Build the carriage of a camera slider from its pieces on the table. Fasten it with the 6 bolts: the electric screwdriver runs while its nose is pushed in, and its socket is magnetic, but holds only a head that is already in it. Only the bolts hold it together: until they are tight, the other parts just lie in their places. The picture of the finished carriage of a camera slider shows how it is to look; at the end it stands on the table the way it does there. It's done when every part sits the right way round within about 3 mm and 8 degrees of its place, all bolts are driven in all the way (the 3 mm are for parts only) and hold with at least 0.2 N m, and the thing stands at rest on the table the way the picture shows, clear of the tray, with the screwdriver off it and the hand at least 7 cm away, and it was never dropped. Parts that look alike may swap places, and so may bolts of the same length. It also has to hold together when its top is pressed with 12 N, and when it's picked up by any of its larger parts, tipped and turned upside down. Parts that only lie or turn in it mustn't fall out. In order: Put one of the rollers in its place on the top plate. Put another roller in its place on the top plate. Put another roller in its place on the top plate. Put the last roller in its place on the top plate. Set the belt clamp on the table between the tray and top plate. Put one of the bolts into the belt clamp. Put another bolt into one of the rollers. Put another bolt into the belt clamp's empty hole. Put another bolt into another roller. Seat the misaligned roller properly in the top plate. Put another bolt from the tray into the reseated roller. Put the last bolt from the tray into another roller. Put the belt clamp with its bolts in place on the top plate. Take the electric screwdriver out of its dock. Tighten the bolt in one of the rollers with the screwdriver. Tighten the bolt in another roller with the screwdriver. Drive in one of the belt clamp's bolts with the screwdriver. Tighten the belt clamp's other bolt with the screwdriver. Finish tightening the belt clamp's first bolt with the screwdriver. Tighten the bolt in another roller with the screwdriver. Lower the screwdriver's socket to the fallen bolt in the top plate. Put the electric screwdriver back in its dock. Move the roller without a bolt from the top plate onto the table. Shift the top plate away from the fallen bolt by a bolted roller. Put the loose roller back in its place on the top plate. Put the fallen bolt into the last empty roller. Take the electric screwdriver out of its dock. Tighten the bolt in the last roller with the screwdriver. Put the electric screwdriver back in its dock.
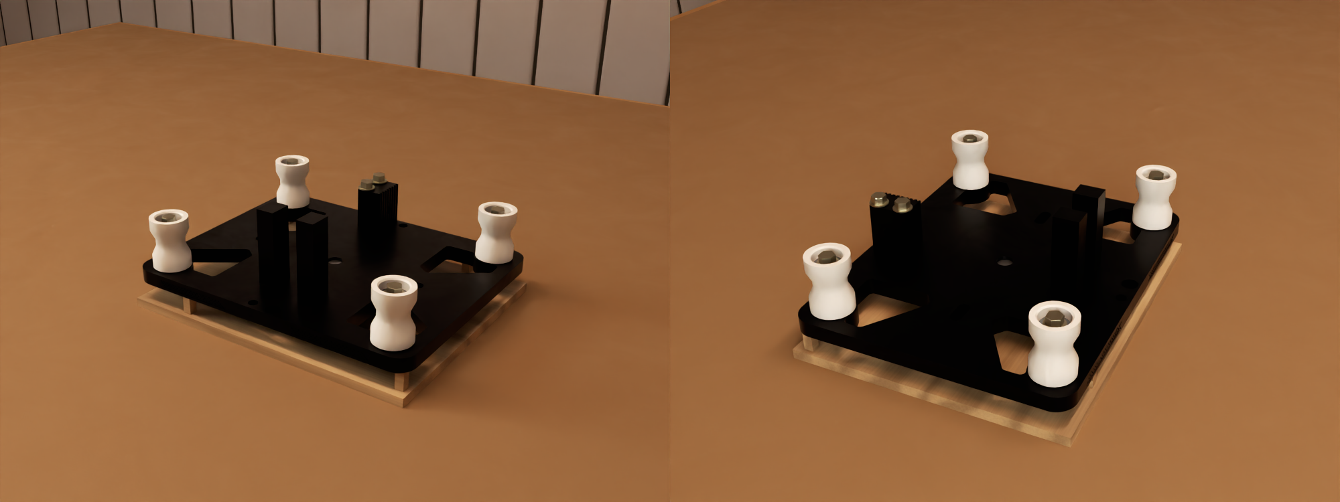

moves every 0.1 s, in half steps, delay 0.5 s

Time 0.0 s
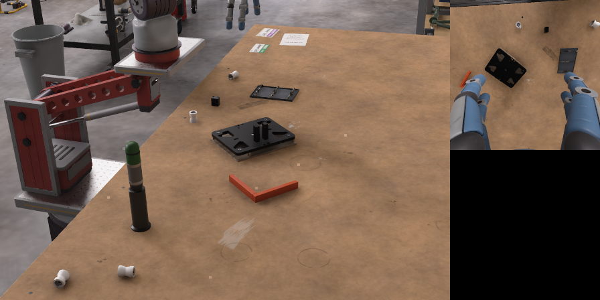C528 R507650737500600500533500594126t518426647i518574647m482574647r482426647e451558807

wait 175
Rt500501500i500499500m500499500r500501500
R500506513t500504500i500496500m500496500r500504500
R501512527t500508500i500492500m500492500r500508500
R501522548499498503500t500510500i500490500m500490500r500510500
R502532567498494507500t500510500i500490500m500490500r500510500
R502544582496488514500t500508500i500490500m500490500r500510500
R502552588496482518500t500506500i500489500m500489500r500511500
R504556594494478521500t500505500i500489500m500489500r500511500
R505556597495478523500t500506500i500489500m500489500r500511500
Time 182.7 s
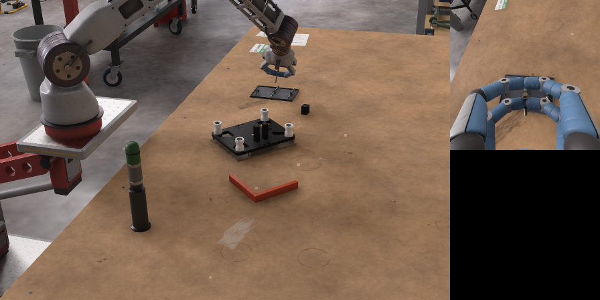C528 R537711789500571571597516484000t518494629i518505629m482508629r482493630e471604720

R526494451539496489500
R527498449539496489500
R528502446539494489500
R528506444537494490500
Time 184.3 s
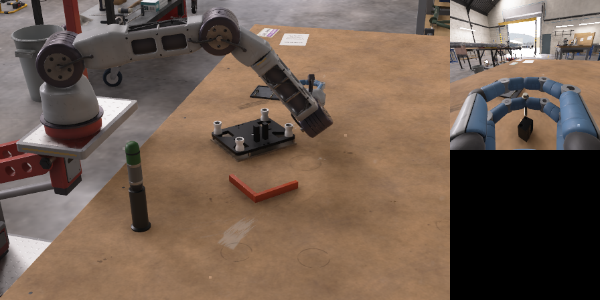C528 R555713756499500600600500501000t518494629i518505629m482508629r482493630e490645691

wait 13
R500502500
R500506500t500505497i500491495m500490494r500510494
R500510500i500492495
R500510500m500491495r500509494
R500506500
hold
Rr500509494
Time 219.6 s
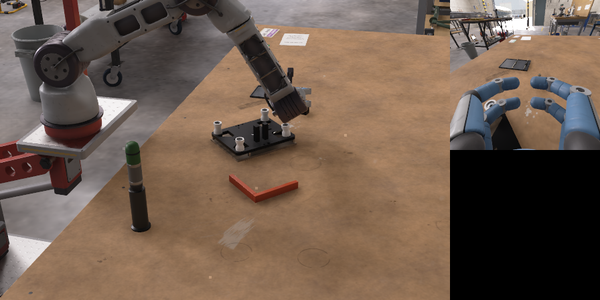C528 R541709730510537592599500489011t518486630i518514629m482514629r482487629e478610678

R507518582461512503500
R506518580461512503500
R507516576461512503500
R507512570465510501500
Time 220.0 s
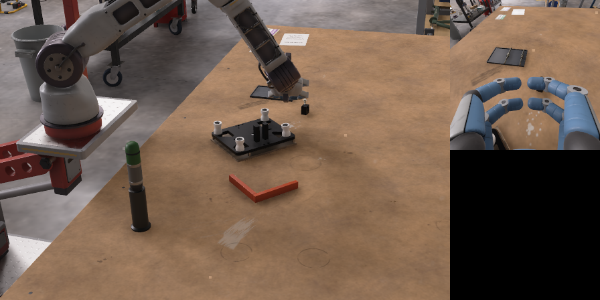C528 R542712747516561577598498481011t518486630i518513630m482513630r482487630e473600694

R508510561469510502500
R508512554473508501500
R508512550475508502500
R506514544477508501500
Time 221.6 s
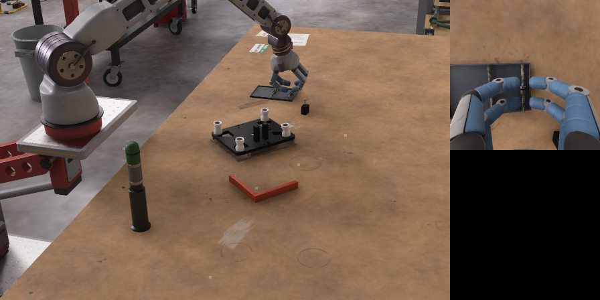C528 R547730789523596517593484467012t518486631i518514630m482514630r482486630e467614738

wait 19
R500502500
R500508500500498500500
R500516500
R500518500500498500500
R497514499t500503500i500498500m500498500r500502500
R497510499t500506500i500495500m500495500r500505500
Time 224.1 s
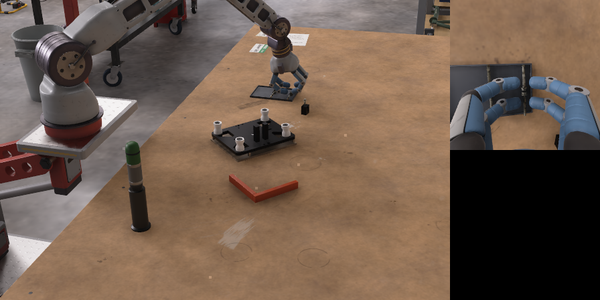C528 R547730789523596517593484467012t518486631i518514630m482514630r482486630e467614739

Rr500504501
Rt500504500i500495500m500496500r500503501
Rt500503500i500495500m500496501r500503501
R499506498t500503500i500495500m500496500r500503501
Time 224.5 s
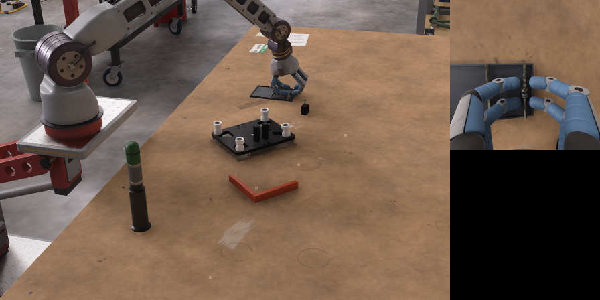C528 R547733789523596517593484468012t518486631i518514630m482514630r482486630e468616739

Rt500504500i500496500m500501500r500498502
Rt500500499i500498498m500498498r500501500
Rt500502497i500495496m500495496r500504498
Rt500502496i500494495m500492496r500505497
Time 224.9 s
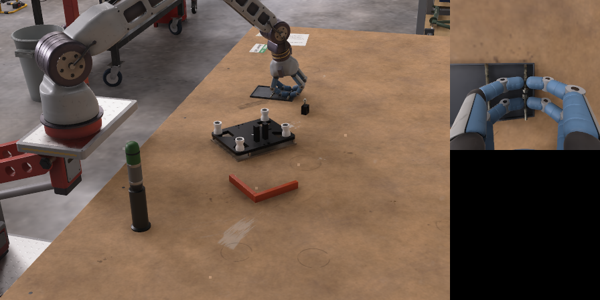C528 R547733789523596517593483468001t518492631i518509630m482510630r482491629e468616739

Rr500505498
Rt500502499i500496498m500495498r500504499
hold
R500502500
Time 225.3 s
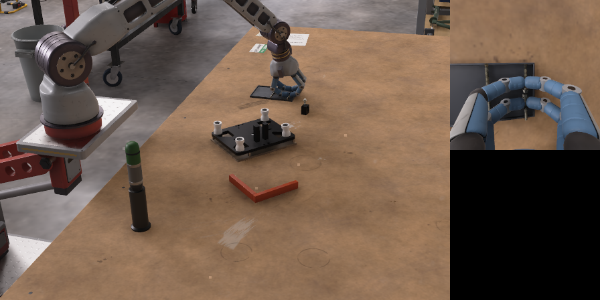C528 R547733789523596517593483468000t518493630i518506630m482509630r482492629e468616739

R500498500r500504499
R500496500
R500496500
R500494500t500503499i500496498m500494498r500505498
R500494500t500503498i500495497m500494497r500506497
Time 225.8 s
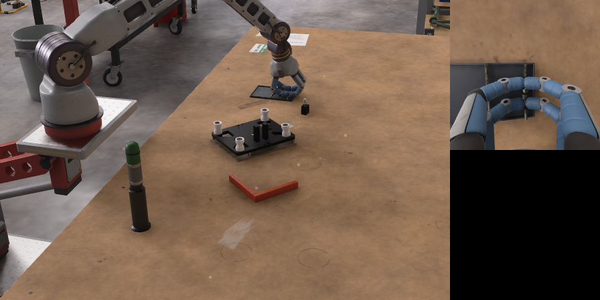C528 R547733789523596517593484468000t518493630i518506629m482508630r482492629e468616739

R500492500t500504498i500494497m500493496r500507496
R500492500i500493496m500492495
R500490500t500505497r500508495
R498492501i500492495m500491494r500509495
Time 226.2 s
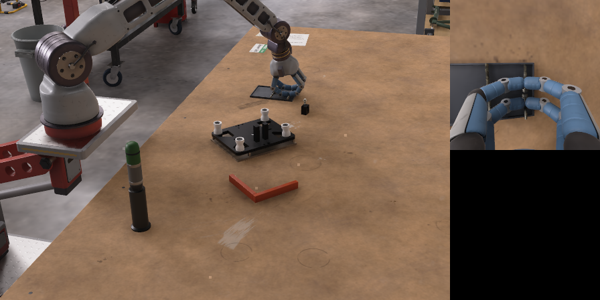C528 R547732789523596517593484468000t518493630i518506629m482508630r482492630e468615739

R500486500t500506497i500491495m500490494
R503478501t500506496i500490494r500510494
R502468499504498501500m500489493r500511493
R497460497513494502500t500507496i500489494m500488493r500512493
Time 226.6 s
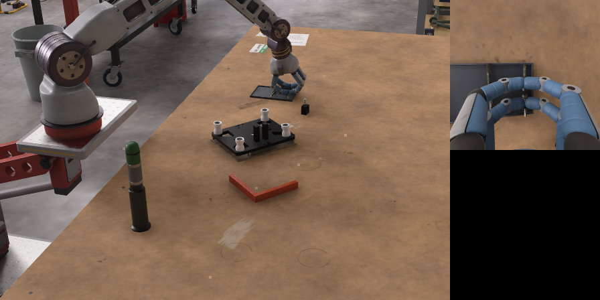C528 R547731789523596517593484468000t518494629i518505629m482507630r482492630e467614738

R497458491522490501500i500489494
R499464485527490499500
R502472480528490501500i500489493
R502474480528488501500
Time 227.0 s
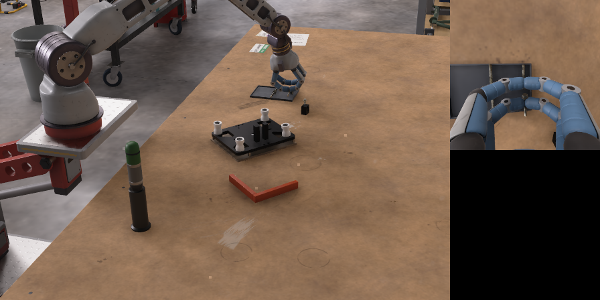C528 R547727789523596518594484469000t518494629i518505629m482507630r482492630e466612738

R503476478530488501500m500488492
R504476473532488502500
R504480469534486501500
R506482468534486501500
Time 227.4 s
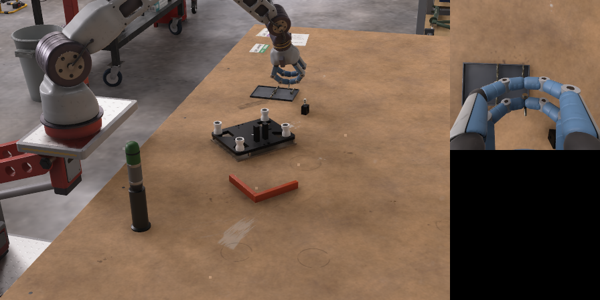C528 R547719787521591536596489472000t518494630i518505629m482507630r482492630e466605730

R506484466536486501500
R505486465536486501500
R504488463536484501500
R507488464537484502500
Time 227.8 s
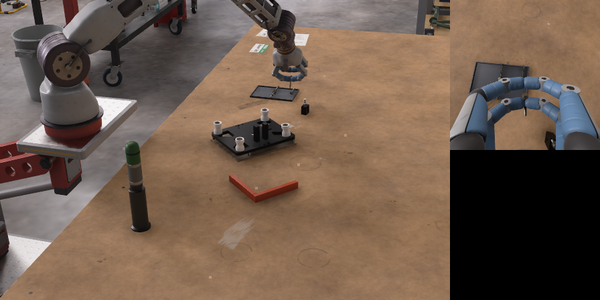C528 R547714782516581556598495479000t518494630i518505629m482507630r482492630e469603721

R511488463537486502500
R511490463536486501500
R508490461536486501500
R507492459536486501500
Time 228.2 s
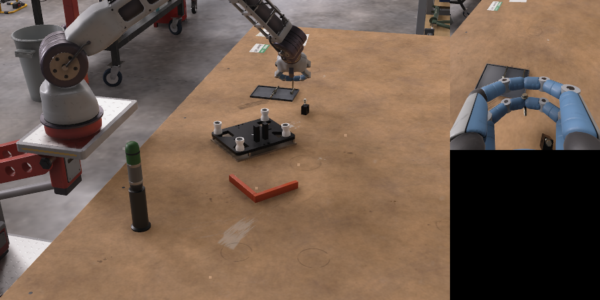C528 R548711776508565576599500489000t518494630i518505629m482507630r482492630e474606711

R509496459535486503500
R511500458535486503500
R511504458536486501500
R511508458536486501500
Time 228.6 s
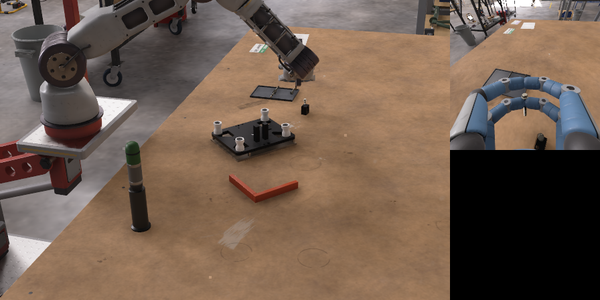C528 R549707768500544590600502499000t518494630i518505629m482507630r482492630e481615702

R511516463532486502500
R511526465528488501500
R506532475519492500500
R502532489
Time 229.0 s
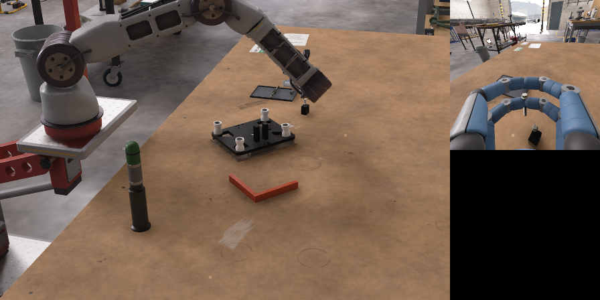C528 R551706760490520597600502510000t518494630i518505629m482507630r482492630e487630695

R499522498
hold
hold
hold
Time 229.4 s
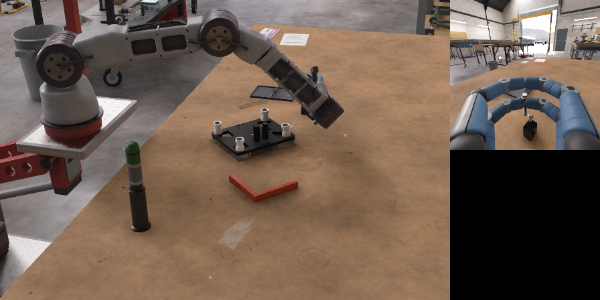C528 R553710753482502598598500518000t518494630i518505629m482507630r482492630e491649690

hold
hold
hold
hold
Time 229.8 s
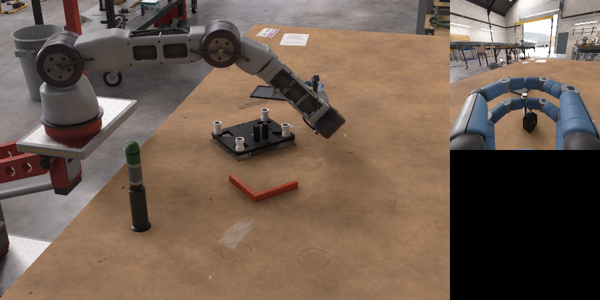C528 R553713753482501598598500518000t518494630i518505629m482507630r482492630e491653690

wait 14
R500502500t500506496i500490494m500489493r500511494
R502506499i500491494m500490493r500510494
R502508499t500505496m500490494
R500508500
Ri500492495r500509494
Rt500505497m500491494
R500502500
hold
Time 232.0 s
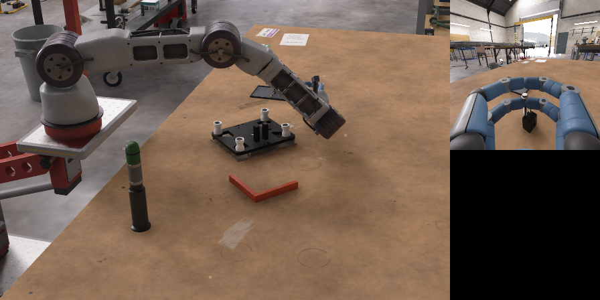C528 R553714752482501598598500518000t518494630i518505629m482507630r482492630e491654690

Rr500509495
hold
hold
hold
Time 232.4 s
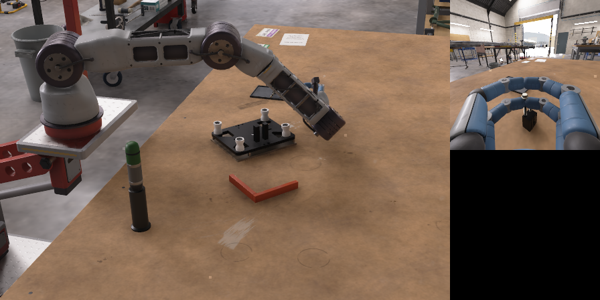C528 R553714753482501598598500518000t518494629i518505629m482507630r482492630e491654690

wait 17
R498500501
hold
hold
hold
hold
hold
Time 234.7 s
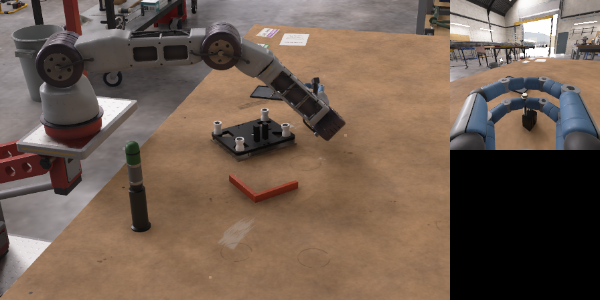C528 R553715753482501598598500518000t518494629i518505629m482507630r482492630e491654690

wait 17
R500504500
R498506501
R498506501
hold
hold
hold
hold
hold
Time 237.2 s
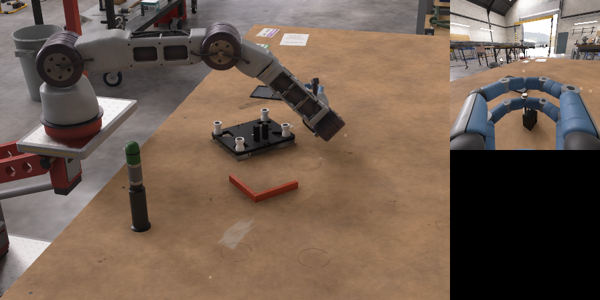C528 R552715753482501598598500518000t518494629i518505629m482507630r482492630e491655690

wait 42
R501504502t500504497i500494496m500493495r500507495
R503510501t500503498i500495497m500494496r500506496
R503516501
R502514499i500496497m500495497r500505497
R500510500t500502499i500496498
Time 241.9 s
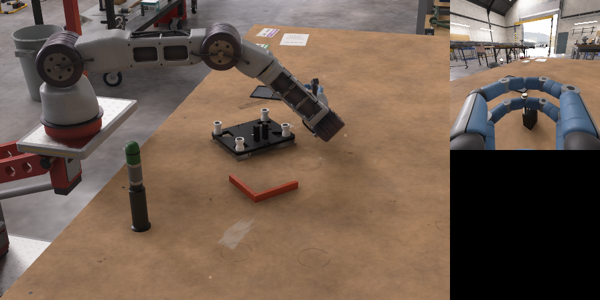C528 R552716753482501598598500518000t518494629i518505629m482507630r482492630e491655690

R499506498t500500499i500499499m500498499r500502499
Rt500497501i500504501m500502500r500498500
R501502496t500496501i500506501m500504501r500497501
Rm500505501r500496501
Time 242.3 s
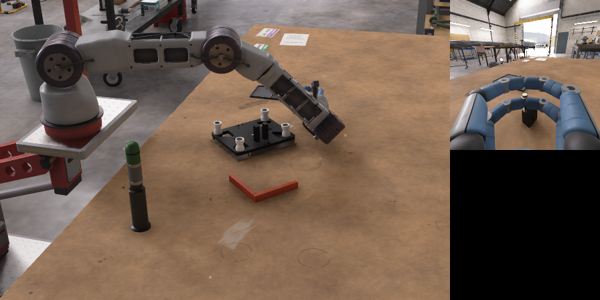C528 R553718753482501598598500518000t518494629i518505629m482507630r482492630e491658690

hold
R500500500t500498500i500503500m500503500
R500502500t500498500r500498500
hold
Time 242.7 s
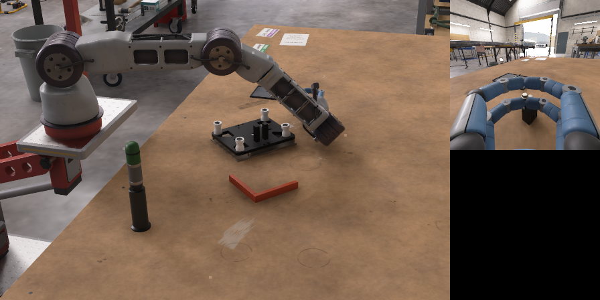C528 R553719752482501598598500518001t518491630i518508630m482508630r482491630e491658690

hold
Rt500498500i500502500m500502500r500498500
Rt500498500
hold
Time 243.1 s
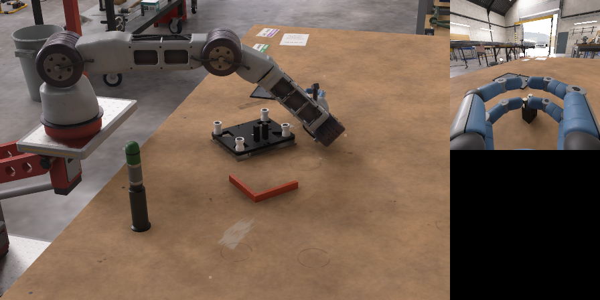C528 R553719752482501598598500518008t518488630i518512630m482512631r482488631e491659690

hold
Rt500498500i500502500m500502500r500498500
R501498502m500502500
R499484504t500498500r500498500
R496460512496502501500
R491452522489504504500
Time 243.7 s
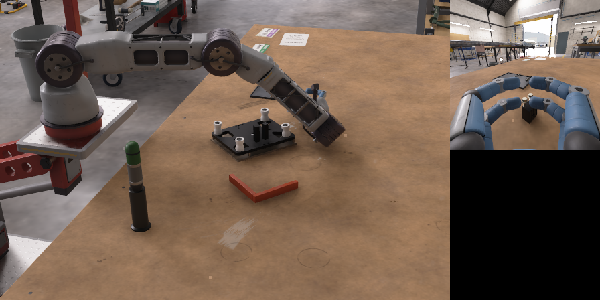C528 R553719752482501598598500518013t518485630i518515630m482515631r482485631e491659690

R487468536475506506500
R483490544467508507500
R481498544462510506500
R480502541462510506500t500501500i500499500m500499500r500501500
R480500541463510508500t500503499i500496498m500496498r500505498
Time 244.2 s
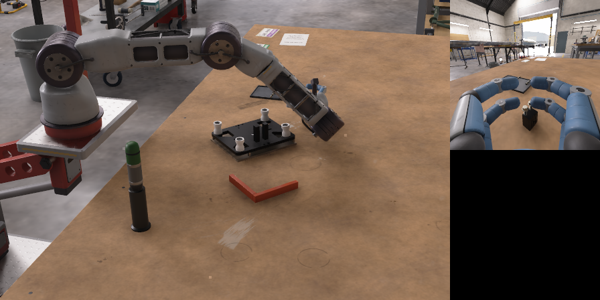C528 R552713755483504599599502517016t518484630i518516630m482516631r482484631e491649691

R481502542463510508500t500504498i500495497m500494497r500506497
R481506542462510506500i500495498
R481508542462510506500t500499501i500501501m500501501r500499501
R482508542463510508500r500497502
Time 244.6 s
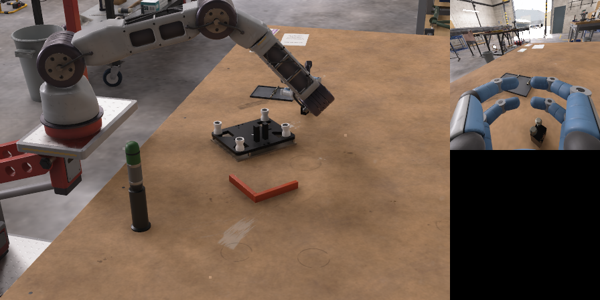C528 R549713763489527596599510509016t518484630i518516630m482516631r482484631e487631697

R483508544463510508500i500503502
R483510544463510508500
R481510542464510506500
R481512538464510506500
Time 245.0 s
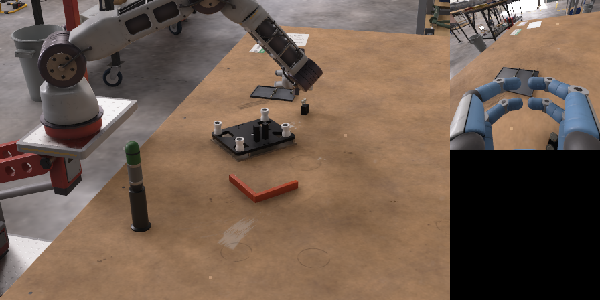C528 R545715772494551586599516498008t518487629i518512628m482511628r482489628e481618706

R481512536462510506500
R481514538463510508500
R482512540463510508500
R483518537463510508500
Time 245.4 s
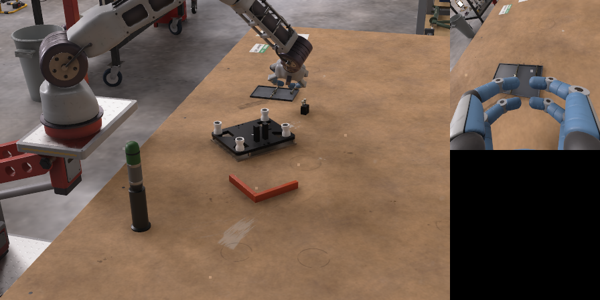C528 R541717780496571571597520486013t518485631i518514630m482514630r482486630e476610715

R482522535466510505500
R484530533472508505500
R486534526482506502500
R494536515490504501500
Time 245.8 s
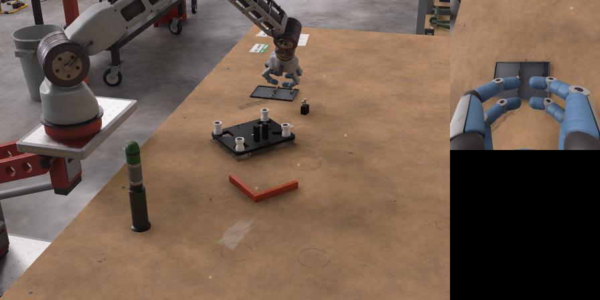C528 R537720787496586550595519474013t518485631i518514630m482514630r482486630e471608725

R499524504
R502514499
hold
hold
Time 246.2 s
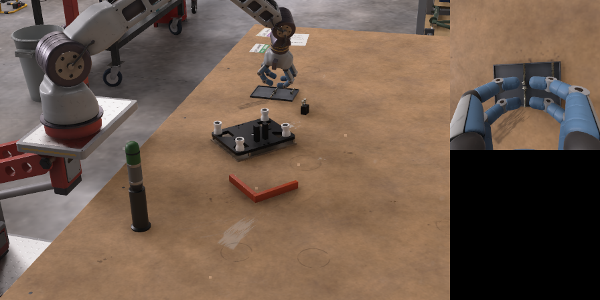C528 R534726793495594533592517466013t518485631i518514630m482514630r482486630e469613735

hold
hold
hold
hold
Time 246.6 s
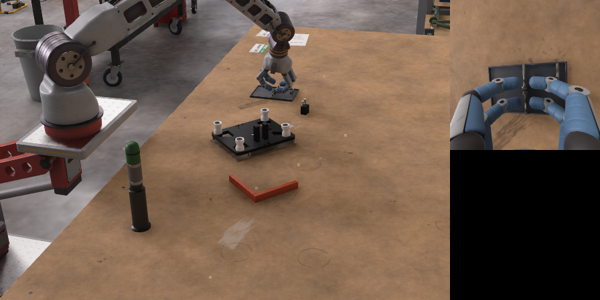C528 R534730794495595532592516465013t518485631i518514630m482514630r482486630e469615736

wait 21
R501506502
R501514502500498500500
R501520502
R498518501t500502500i500499500r500501500
R498512501t500506500i500496500m500496500r500504500
Ri500495500m500496501r500505500
R500506500t500505500
Rt500504500i500495500m500497502r500505500
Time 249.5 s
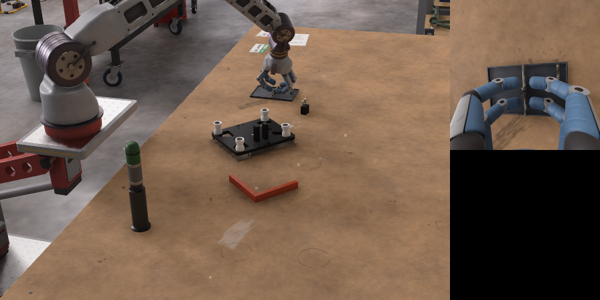C528 R534731794495595531592516465013t518485631i518514630m482514630r482486630e470617736

Rt500503500i500495500m500497501r500505500
Rt500504500i500495500m500500502r500500501
Rt500499499i500499499m500500501r500501499
Rt500501498i500497497m500497499r500505497
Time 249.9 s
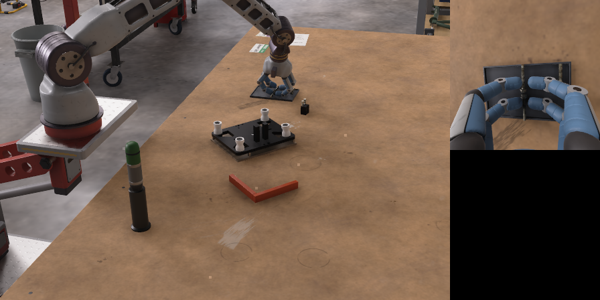C528 R534733794495595531592516465004t518490631i518511630m482510629r482489630e470618737

Rt500503496i500494495m500494497r500508495
Rt500504497
Rt500503498i500495497
hold
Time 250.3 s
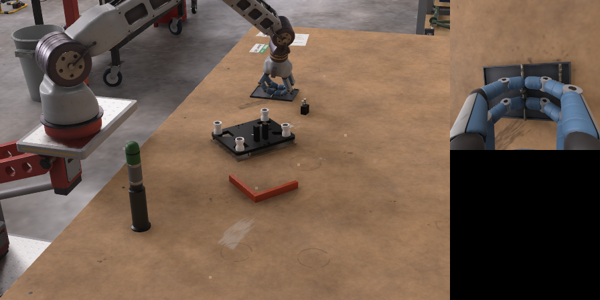C528 R534733794495595531592516465000t518494631i518507631m482508629r482491631e470618737

Rt500503498i500495497m500494497r500507496
R497500499t500506496i500491494m500490494r500511493
R497496499i500490494m500489494r500512493
R497494499t500506496
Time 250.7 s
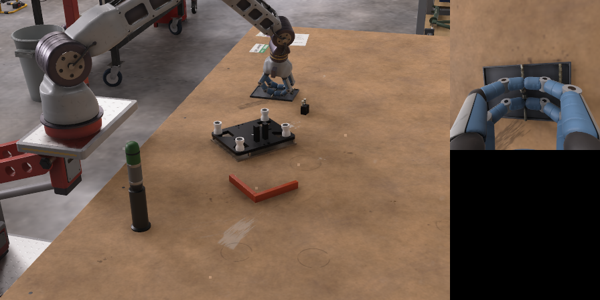C528 R534733794495595531592516465000t518494629i518506629m482508629r482492630e470618737

R500492500
R502494499
R502494499
R500494500
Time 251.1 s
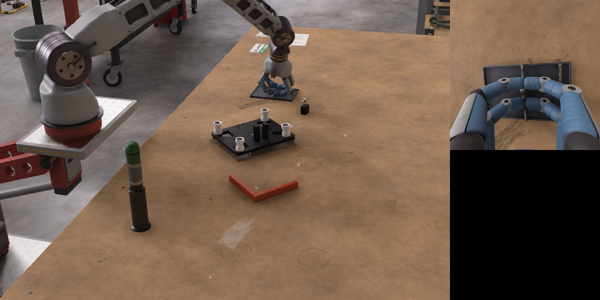C528 R534733794495595531592516465000t518494629i518505628m482508629r482493630e470617737

R498494501
R500494500
R503490501
R501482502
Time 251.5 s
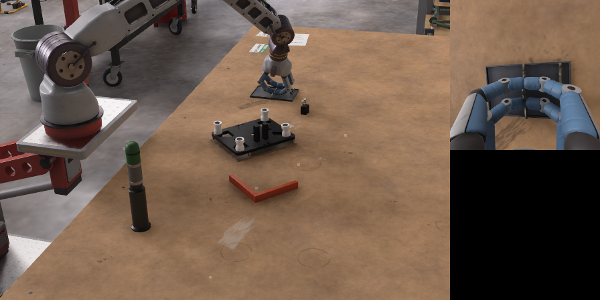C528 R534732794495595531592516465000t518494629i518505628m482508629r482493629e470616736

R498474501
R497460497502500499500
R499446490506500500500
R494438468514496497500
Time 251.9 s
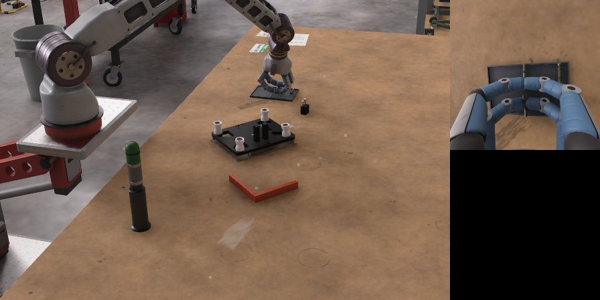C528 R534730794495595531592516465000t518494629i518505628m482508629r482493629e470616736

R485436444520494496500
R477444425526492495500
R475458420530492494500
R476472417532492494500
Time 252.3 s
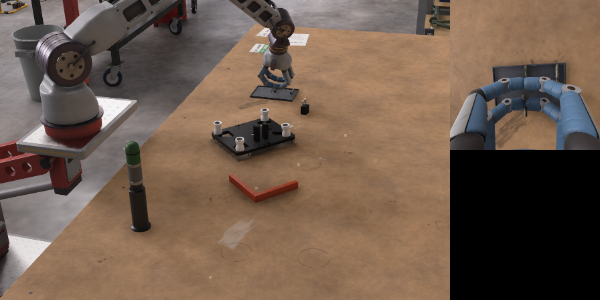C528 R534724794496594532592516466000t518494629i518505628m482508629r482493629e468610734

R476476415532490495500
R477482406532490495500
R474484399533490493500
R472484398535490492500
